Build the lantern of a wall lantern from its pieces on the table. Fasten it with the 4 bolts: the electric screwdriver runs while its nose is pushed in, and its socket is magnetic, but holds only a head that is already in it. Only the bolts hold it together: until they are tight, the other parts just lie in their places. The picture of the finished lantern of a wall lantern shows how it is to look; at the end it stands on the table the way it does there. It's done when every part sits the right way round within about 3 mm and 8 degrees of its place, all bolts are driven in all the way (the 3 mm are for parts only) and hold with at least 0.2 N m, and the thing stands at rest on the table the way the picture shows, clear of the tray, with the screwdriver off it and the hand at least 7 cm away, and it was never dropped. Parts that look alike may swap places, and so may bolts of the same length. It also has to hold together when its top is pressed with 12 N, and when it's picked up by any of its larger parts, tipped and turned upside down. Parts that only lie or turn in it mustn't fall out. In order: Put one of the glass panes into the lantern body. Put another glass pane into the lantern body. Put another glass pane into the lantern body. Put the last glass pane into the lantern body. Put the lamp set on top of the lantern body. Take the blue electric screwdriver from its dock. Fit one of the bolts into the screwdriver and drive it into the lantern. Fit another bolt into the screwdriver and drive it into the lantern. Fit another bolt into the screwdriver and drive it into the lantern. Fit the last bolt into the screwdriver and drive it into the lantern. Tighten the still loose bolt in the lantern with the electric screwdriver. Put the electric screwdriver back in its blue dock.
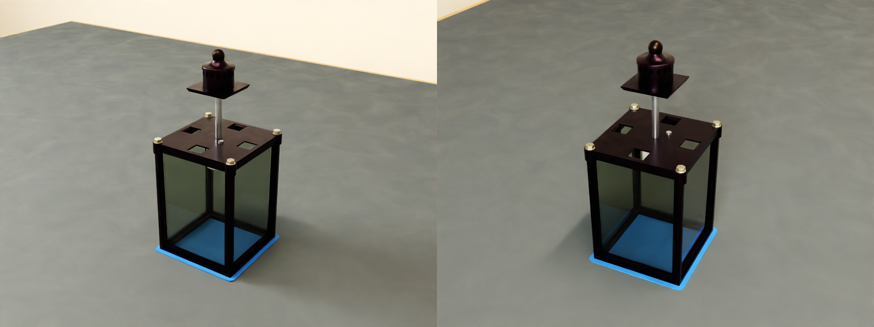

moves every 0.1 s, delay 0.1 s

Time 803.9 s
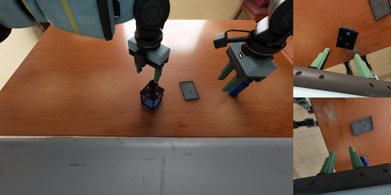C559 R563574307499600500499500600036e629510268 L499578318499600501580501440066e427516300 E500560

L453496492e454496487
L451496490
L450497488
L449497489
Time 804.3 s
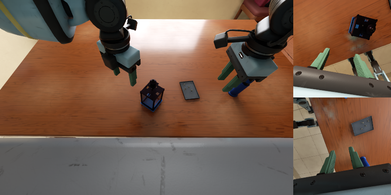C559 R563573307499600500499500600036e629510267 L479576314499600501580501440066e408515294 E500560

L449498490e455501474
Re500502500 L450498491
L450497491499500500500e459504468
L451497490
